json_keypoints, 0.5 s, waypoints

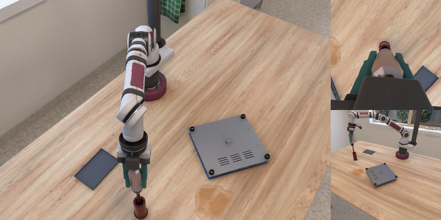R 365 -467 242, 14 -20 -97, -81 -58 0, 33. Camera 638 -694 986, -39 50 -77, 78 62 1
{"arm": {"points": [348.3, -443.6, 358.7, 386.8, -451.8, 242.3, 343.8, -482.7, 242.3]}}

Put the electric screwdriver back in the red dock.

{"arm": {"points": [347.4, -442.5, 297.9, 372.6, -460.2, 181.5, 356.2, -472.0, 181.5]}}
